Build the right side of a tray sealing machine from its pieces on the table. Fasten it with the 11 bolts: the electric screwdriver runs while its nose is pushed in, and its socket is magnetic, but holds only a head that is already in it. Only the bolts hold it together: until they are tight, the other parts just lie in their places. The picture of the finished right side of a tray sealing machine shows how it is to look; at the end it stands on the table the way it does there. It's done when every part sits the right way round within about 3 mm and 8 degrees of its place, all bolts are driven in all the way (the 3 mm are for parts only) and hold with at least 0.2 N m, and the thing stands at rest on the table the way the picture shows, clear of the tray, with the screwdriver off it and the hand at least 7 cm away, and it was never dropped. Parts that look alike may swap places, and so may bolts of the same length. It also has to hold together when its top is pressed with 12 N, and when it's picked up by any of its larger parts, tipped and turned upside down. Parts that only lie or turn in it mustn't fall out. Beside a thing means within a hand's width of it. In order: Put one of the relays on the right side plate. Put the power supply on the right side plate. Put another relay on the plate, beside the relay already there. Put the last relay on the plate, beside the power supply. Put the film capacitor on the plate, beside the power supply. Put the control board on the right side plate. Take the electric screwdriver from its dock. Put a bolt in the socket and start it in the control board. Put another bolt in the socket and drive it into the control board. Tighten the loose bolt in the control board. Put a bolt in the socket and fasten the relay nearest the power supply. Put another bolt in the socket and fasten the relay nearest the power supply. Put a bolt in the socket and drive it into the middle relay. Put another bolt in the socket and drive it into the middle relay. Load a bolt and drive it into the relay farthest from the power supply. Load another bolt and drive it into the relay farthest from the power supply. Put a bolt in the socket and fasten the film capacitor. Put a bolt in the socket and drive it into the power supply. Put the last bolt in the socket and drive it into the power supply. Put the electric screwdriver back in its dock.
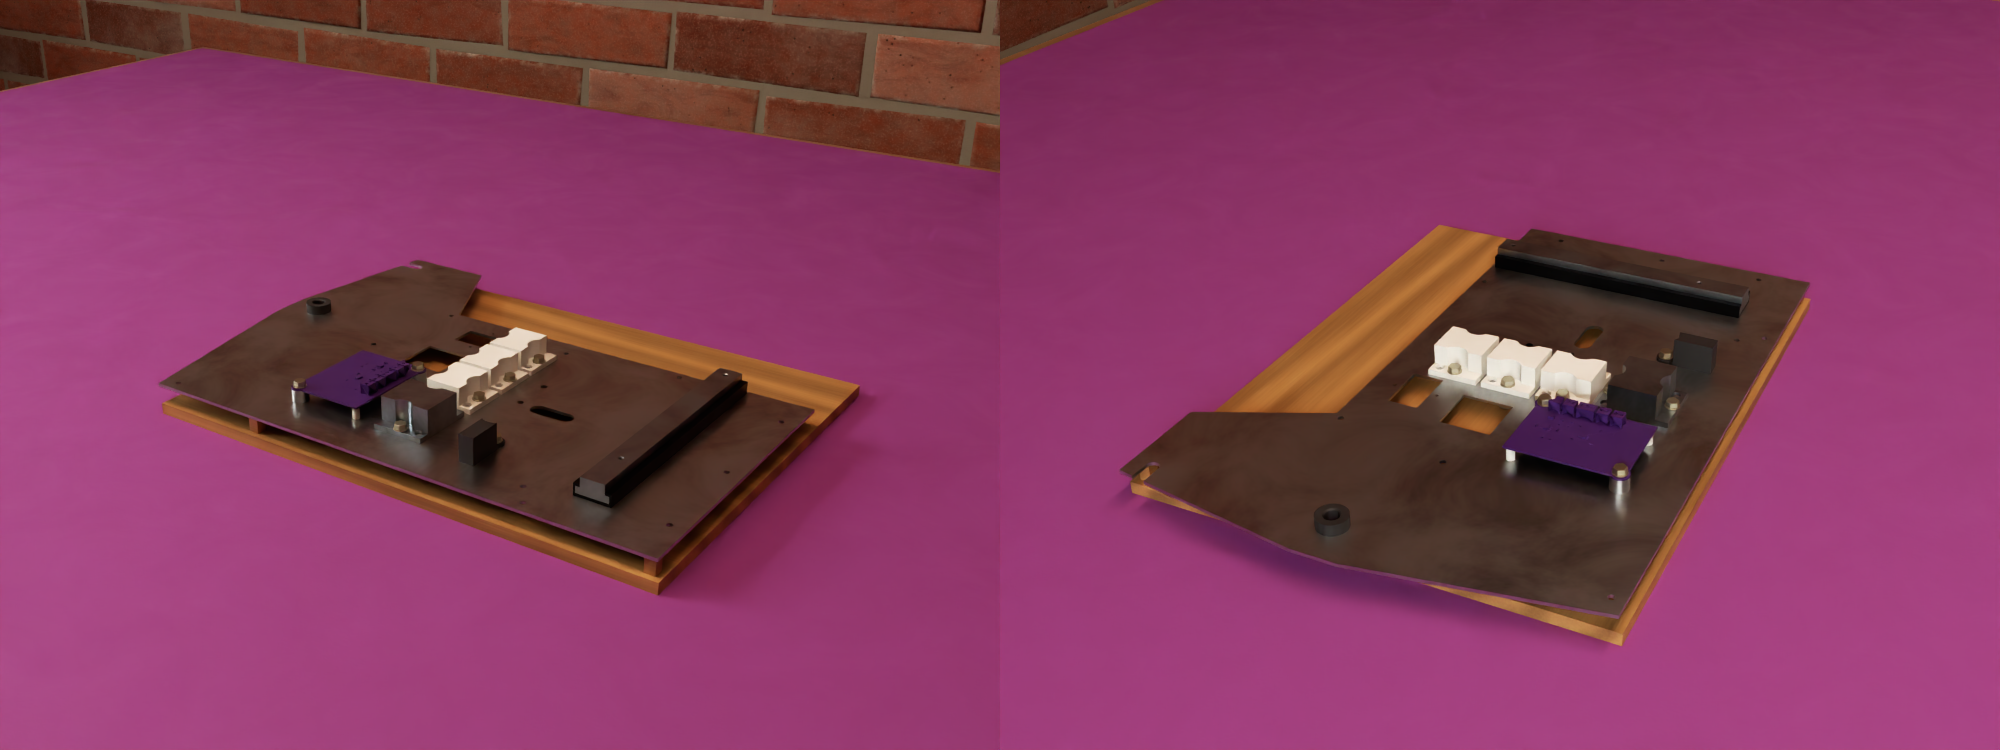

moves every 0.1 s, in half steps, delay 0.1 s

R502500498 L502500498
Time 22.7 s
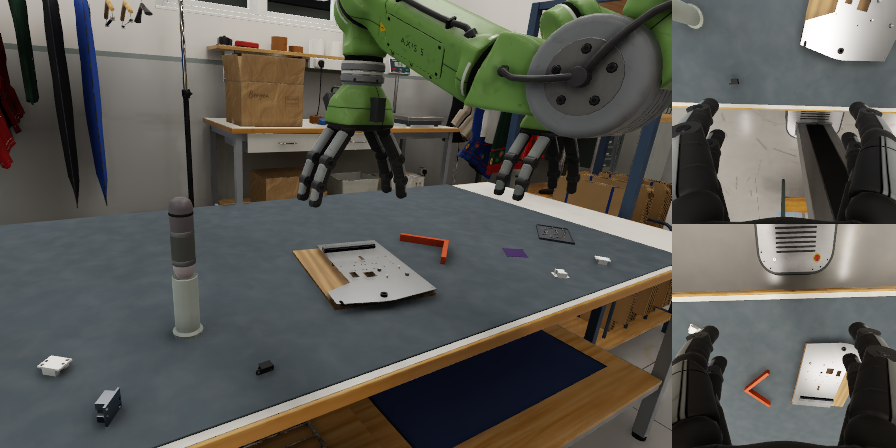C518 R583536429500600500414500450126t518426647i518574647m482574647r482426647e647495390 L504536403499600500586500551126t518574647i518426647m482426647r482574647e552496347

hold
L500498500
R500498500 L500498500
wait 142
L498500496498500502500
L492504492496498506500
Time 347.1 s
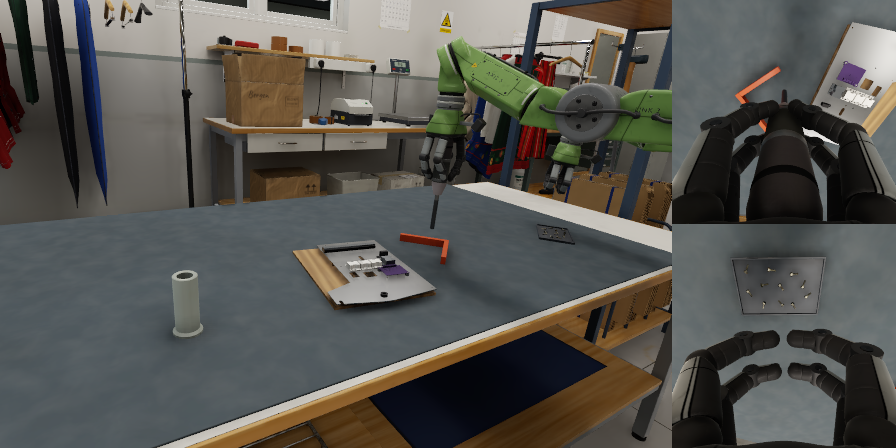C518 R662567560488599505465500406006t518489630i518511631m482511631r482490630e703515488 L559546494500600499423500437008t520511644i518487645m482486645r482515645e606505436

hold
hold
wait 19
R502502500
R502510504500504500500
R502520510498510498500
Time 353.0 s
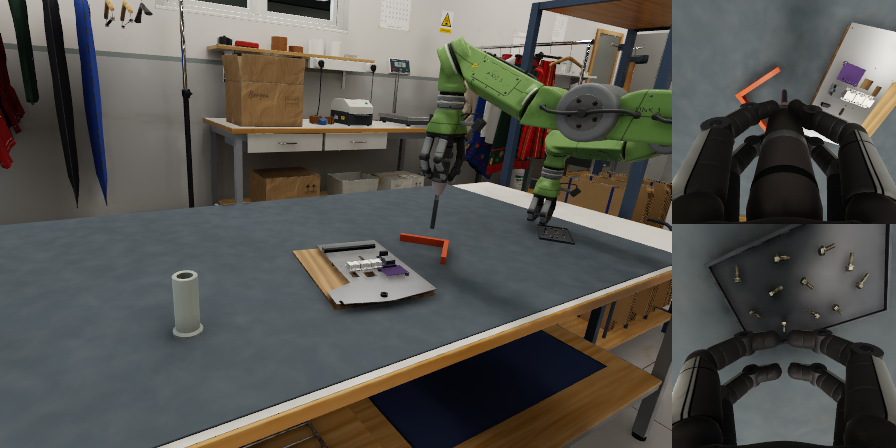C518 R663596572496600503436500423006t518489630i518511631m482511631r482490630e697515502 L559546494500600499423500437008t520511644i518487645m482487645r482515645e606505436

R502516496
R502512496
R502506498
hold
hold
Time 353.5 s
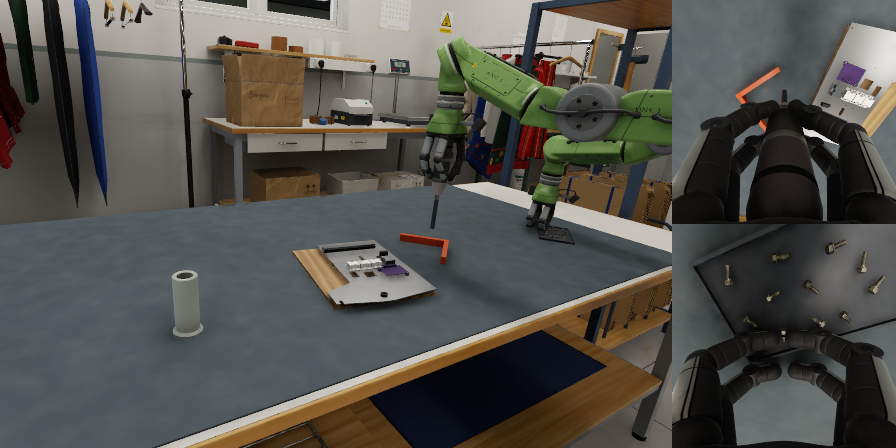C518 R663600572496600503437500423005t518489630i518510630m482511631r482490630e697516503 L559546494500600499423500437008t520511644i518487645m482486645r482515645e606505436

hold
Rt500502501i500498501m500498500r500502501
Rt500505501i500496501m500495500r500504501
Ri500496501m500495500r500505500
R502504496t500504500i500495500m500495499r500505499
Rt500500499i500497499m500497498r500503498
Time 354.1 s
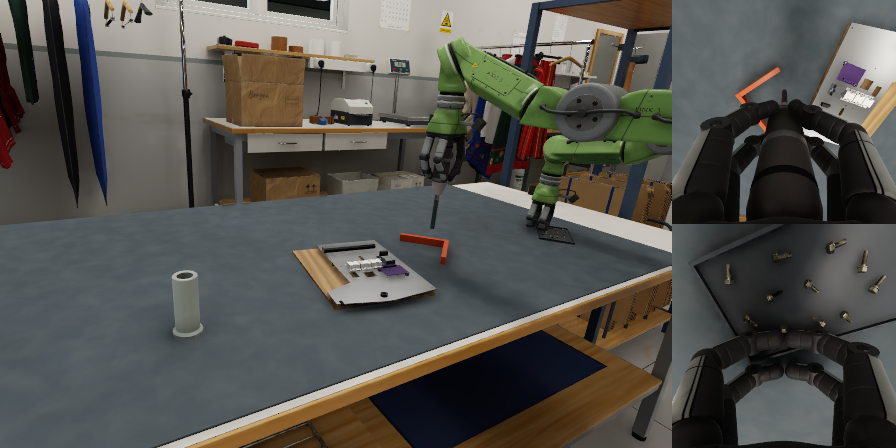C518 R663600572496600504437500423000t518494630i518508630m482507631r482493631e697516503 L559546494500600499423500437008t520511644i518487645m482487645r482515645e606505436

Rt500501498i500495497m500496497r500505497
Rm500496497
Rt500504498i500494497m500494496r500506496
Rr500507496
Rt500505498i500493497m500493496
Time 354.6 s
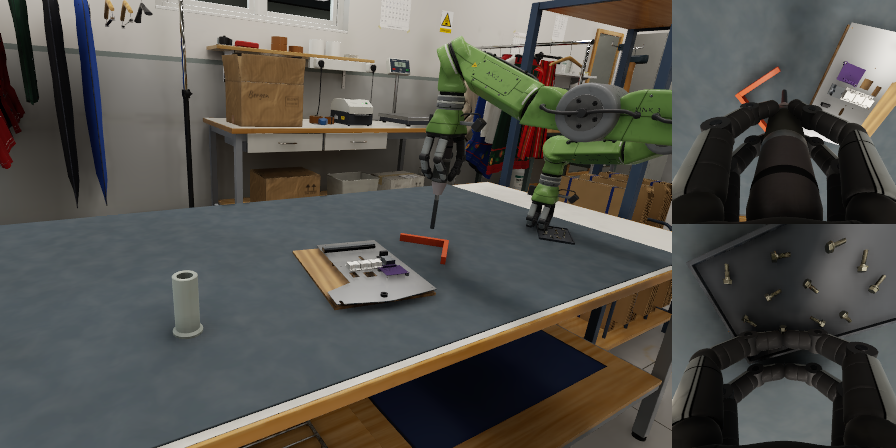C518 R663600572496600503437500423000t518493630i518507630m482506630r482494630e697515503 L558546494500600499423500437008t520511644i518487645m482487645r482515645e606505436

Ri500492496m500492496r500508496
Rt500506497i500491495m500491495r500509495
Ri500490495
R504500496t500507496i500489494m500490494r500510494
R504494496m500489494r500511493
R502486496t500508495i500488493m500488493r500512493
R502478498i500487492r500512492
R502474498t500509494i500486491m500487492r500513491
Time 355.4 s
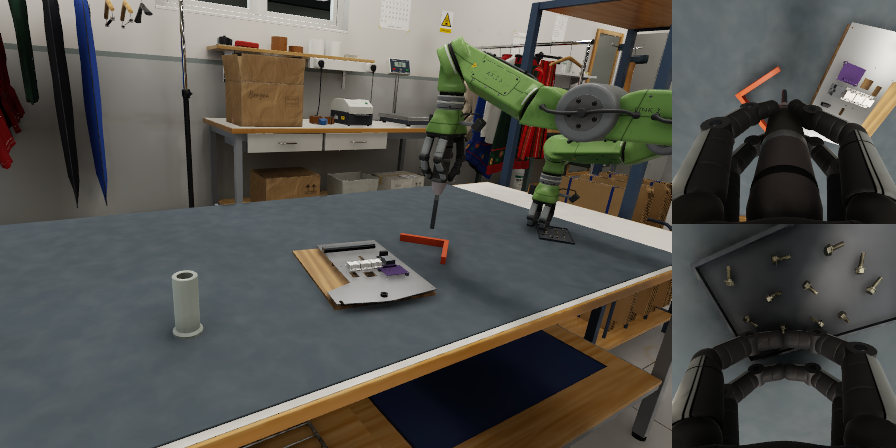C518 R663599572496600503437500423000t518494630i518507630m482505630r482495630e697516502 L558546494500600499423500437008t520511644i518487645m482487645r482515645e606505436

R502476498
R500482498
R500490498
R502496498
hold
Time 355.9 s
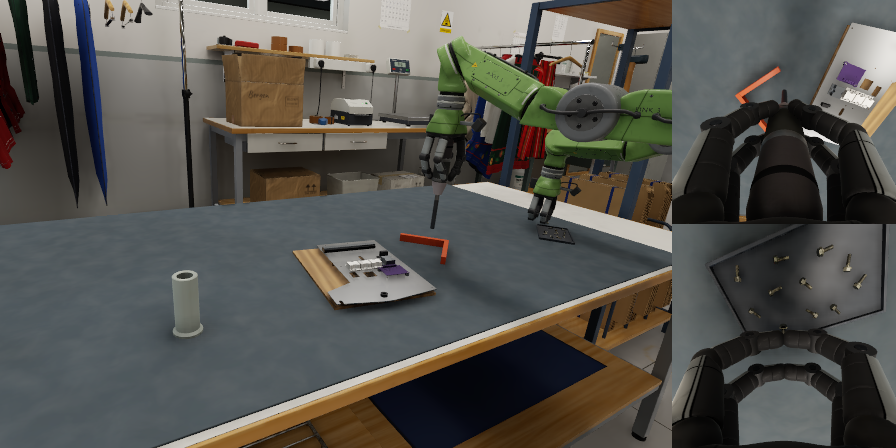C518 R663594572496600504437500423000t518494630i518507630m482505629r482495630e698515501 L559546494500600499423500437008t520511644i518487645m482487645r482515645e606505436

hold
hold
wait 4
R500496496500502500500
R496490490498508502500 L508496500504502496500
R487484485496516506500 L514498501507502488500
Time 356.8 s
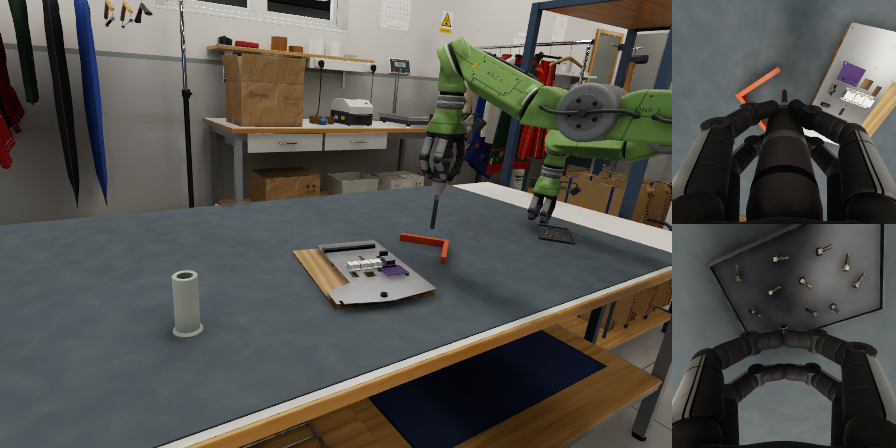C518 R662594571496600503435499424000t518494630i518507630m482505629r482495630e697515501 L559546494502600500422501437008t520511644i518487645m482487645r482515645e606505436

R475474475492528510500 L524500503513504477500
R464464464489542515500 L534504506519506469500
R454460452483554519500 L540512508522508463500
R445464442477562519500 L546518510526508459500
R443472436471566519500 L551524512528508457500
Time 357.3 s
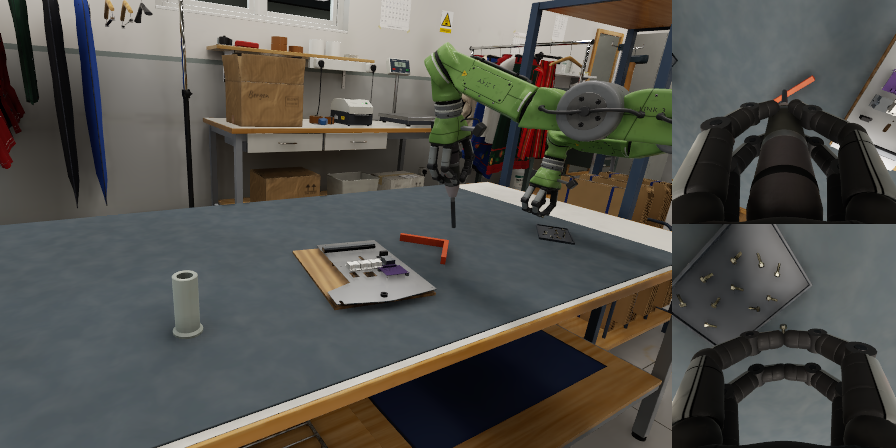C518 R653586562483599496413484453000t518494630i518506630m482505629r482495630e698514497 L568548497527595515423530444007t520511644i518487645m482487645r482515645e604504433

R441482435467570519500 L553528514530508457500
R439490433461572518500t500507495i500487492m500489493r500512493 L549530514528508461500
R437494431457572514500t500505497i500491494m500492495r500508495 L543528512525506467500
R439500429452570512500t500502499i500495497m500496498r500504498 L532522509517502477500
R443510426446568510500 L520514503509500488500
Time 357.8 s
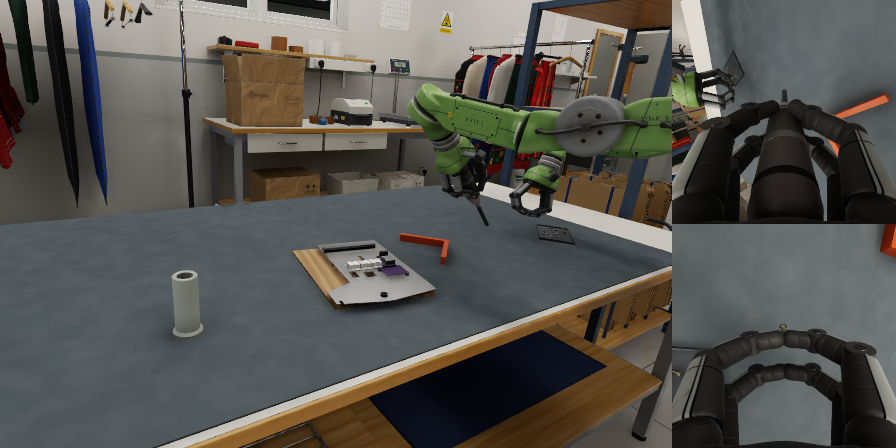C518 R635582544462591482409467524000t518494630i518506630m482505630r482495630e698513490 L581556502559574533437567460007t520511644i518488645m482487645r482515645e602510429

R447522426444566508500 L510504500506500494500
R449528430444562504500e495518488
R451532436448552502500e494528490
R455530444456542502500
R462518458470528501500
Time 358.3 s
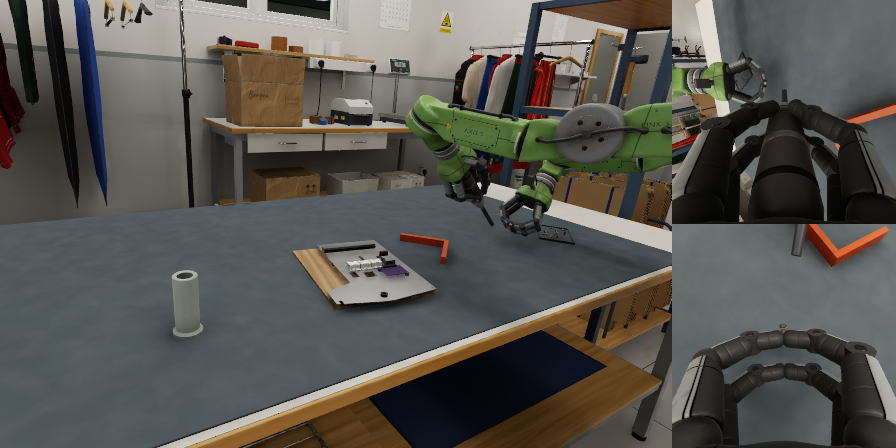C518 R620589526445576467440491579000t518494630i518506630m482506630r482494630e697516486 L582558502562570536440571463007t520511644i518488644m482487645r482515645e602512428

R469506469482516501500
R473496477 L504496498
R475488481
R477486485
R481490489
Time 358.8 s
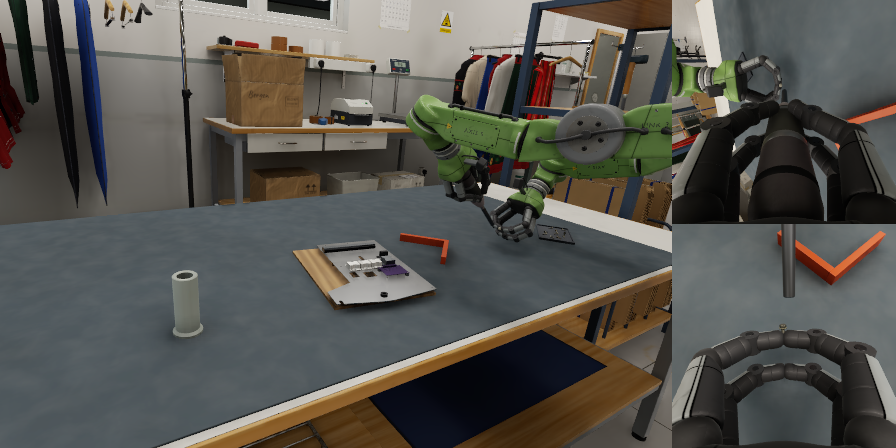C518 R612589518441572464448500586000t518494630i518506630m482506630r482494630e694517484 L583558502562570536440571463007t520511644i518488644m482487645r482515645e603512428

R488492493
R494494494
R500496496
hold
L502496498
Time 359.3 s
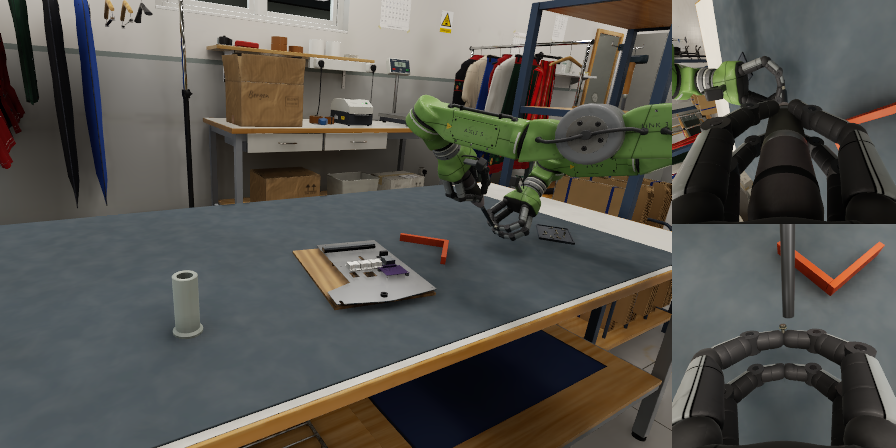C518 R609588517441572464448500585000t518494630i518506630m482506630r482494630e693516483 L583558502562570535440571463007t520511644i518488644m482487645r482515645e603512428

hold
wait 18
R498498500
R494496502e492504508
R492494502
R494490500e494508502
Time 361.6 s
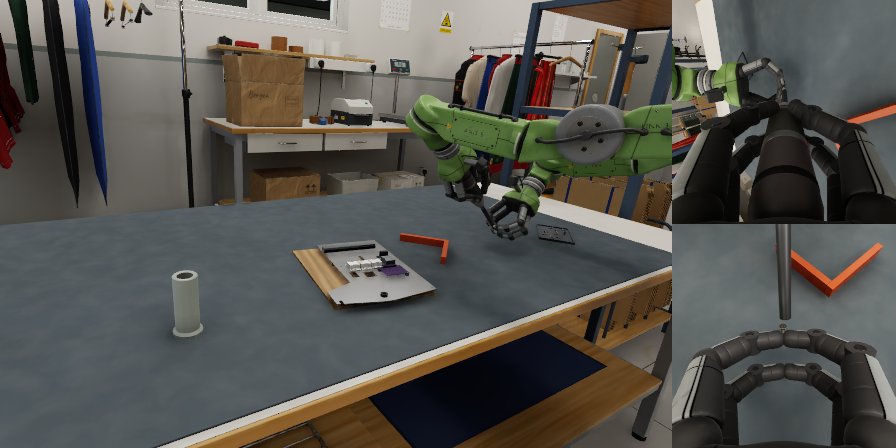C518 R608588518441572464448500586000t518494630i518506630m482506630r482494630e692517484 L583558502562570536440571463007t520511644i518488644m482487645r482515645e603513428

R498490498
R500492496
hold
hold
hold
hold
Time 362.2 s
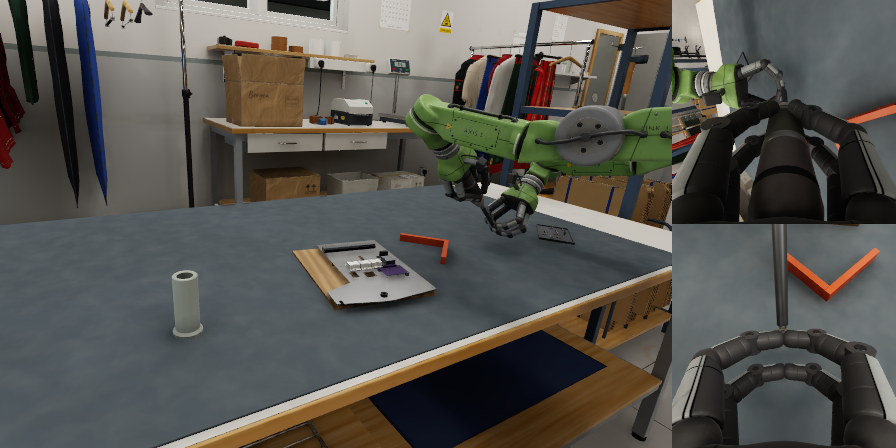C518 R607587517441572464448500585000t518494630i518506630m482506630r482494630e692518483 L582557502562570536440571463007t520511644i518488644m482487645r482515645e603513428

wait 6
R502500500
R504504500
R506504500e500510502
hold
R502498498
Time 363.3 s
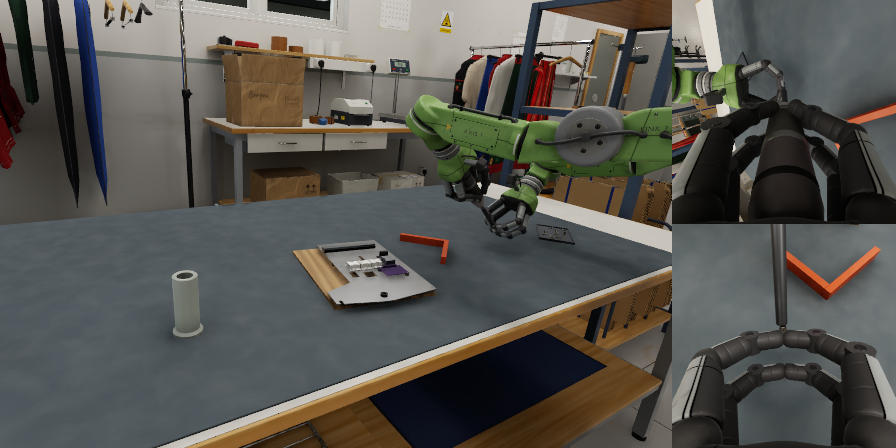C518 R607587518441572464448500585000t518494630i518506631m482506630r482494630e692519484 L583558502562570536440571463007t520511644i518488644m482487645r482515645e603514428

R500494496
R500494496
Re498506502
hold
hold
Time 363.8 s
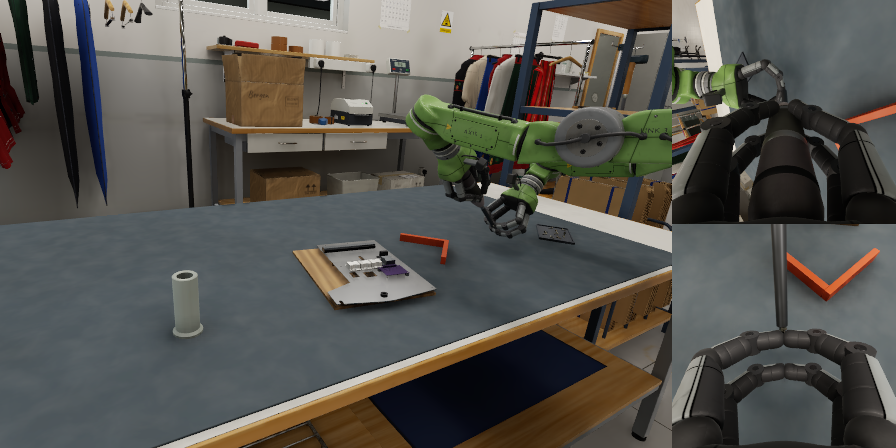C518 R607587517441572464448500586000t518494630i518506631m482506630r482494630e692519483 L582557502562570536440571463007t520511644i518488644m482487645r482515645e603514428

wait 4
R502498498
hold
hold
R500496496
hold
R498494494i500494496r500505497
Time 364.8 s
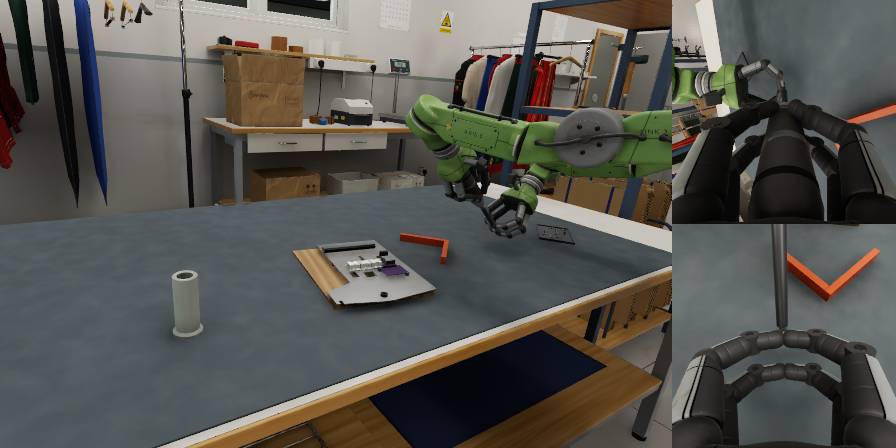C518 R606587517441572464448500585000t518494630i518506631m482506630r482494630e692520483 L582557502562570535440571463007t520511644i518488644m482487644r482515645e603514428

R496492494t500503498m500494497r500506497
Rt500504498i500493495r500507496
R498492496i500492495m500493496r500508496
R498492496t500505497i500491494m500492495r500509495
R496492496t500506497i500490494m500491495
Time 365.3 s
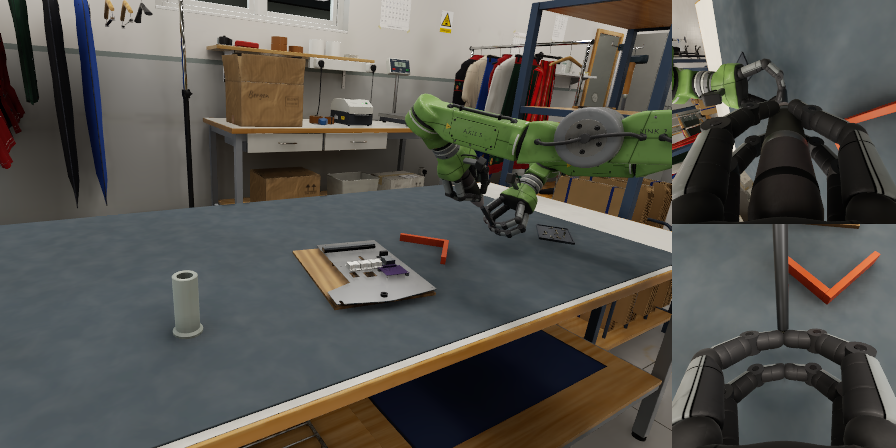C518 R606586516441572464448500585000t518494630i518506631m482506630r482494630e692520483 L582557502562570535440571463007t520511644i518488644m482487644r482515645e602514428

R496492496i500489493r500510494
R496490496t500507496i500488492m500489494r500511493
R496490496m500489493r500512493
R496490496t500507495i500487490m500488492r500512492
Rt500508495i500486490m500487492r500513492
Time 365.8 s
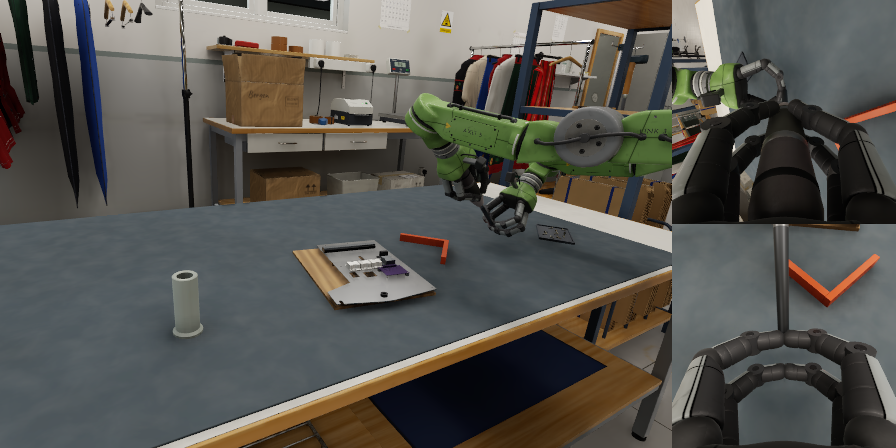C518 R605585516441572464448500585000t518494631i518506631m482506630r482494630e692519482 L582557502561571535440571462007t520511644i518488644m482487644r482515645e602514428

Rt500508494i500485489r500513491
Rt500508495i500486490r500513492
Rt500507496i500487491m500489493r500511493
Rt500505497i500489493m500491495r500509495
Rt500504498i500491494m500493496r500507496
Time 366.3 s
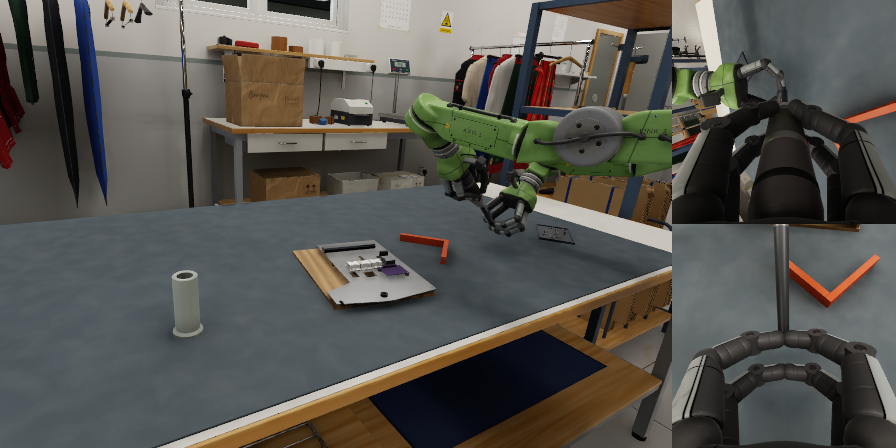C518 R605585516441572464448500586000t518494630i518506631m482505630r482495630e692519482 L582557502562570535440571462007t520511644i518488644m482487644r482515645e602514428

Rt500502499i500494496m500495498r500505498
R498494498
R500496498
R502498500
R506498502
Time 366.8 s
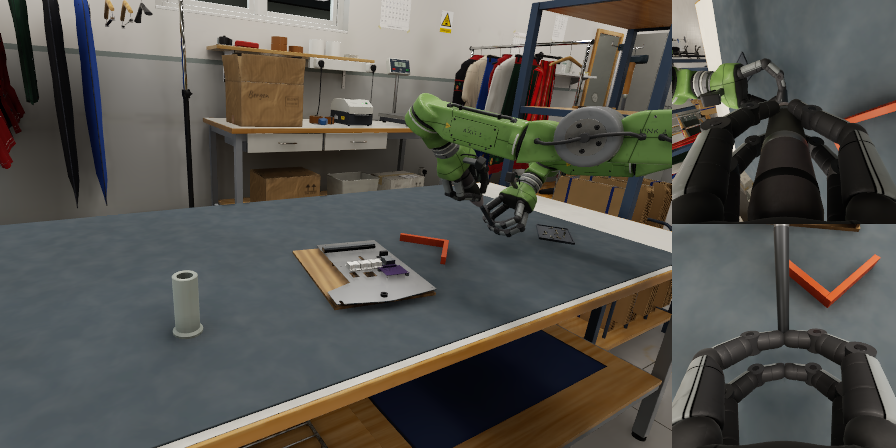C518 R605585516441572464448500585000t518494630i518506631m482506630r482494631e692519482 L582557502561571535440571462007t520511644i518488644m482487644r482515645e602514428

R508500504
R510504504t500503498i500493495m500494496r500506496
R512508503
R516512503t500503499m500495497
R516512501i500494496r500505497 Lr500474486
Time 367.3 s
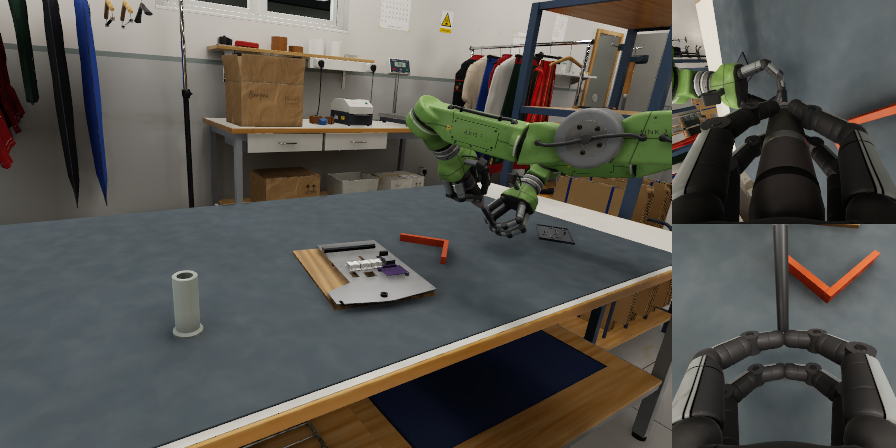C518 R607587517441572464448500585000t518494630i518507631m482506630r482494630e693520483 L583558502562570536441571463007t520511644i518488644m482487644r482515645e603514428

R514508499t500502499
R510504498t500502499i500496499m500495498
hold
hold
Ri500497498
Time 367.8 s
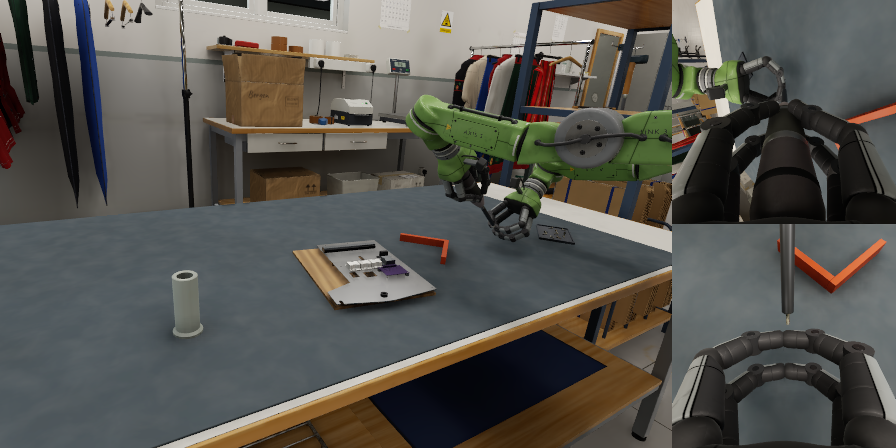C518 R609589517441572464448500586000t518495630i518505630m482506631r482494630e694521482 L583558502562570536440571463007t520511644i518488644m482487644r482515645e603514428

hold
hold
Rr500505498
hold
hold
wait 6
